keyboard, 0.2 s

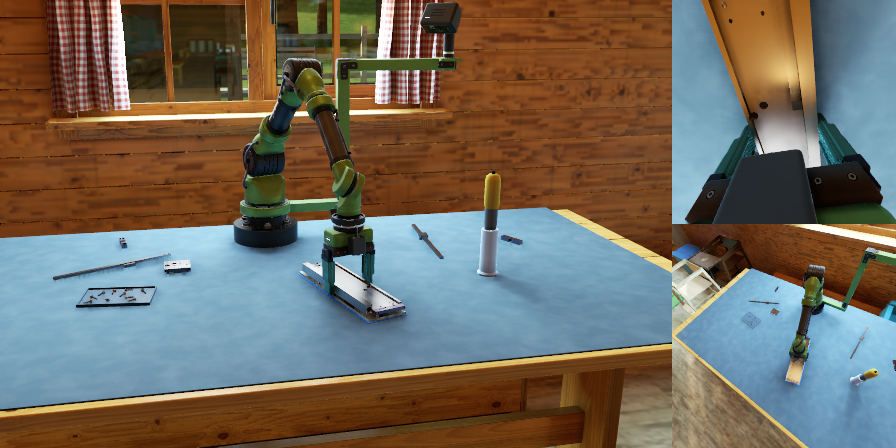R 27 550 1450, 1 100 0, -88 1 -47, 83. Camera 570, 0 28 96, 100 0 0

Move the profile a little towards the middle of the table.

> f1 z11
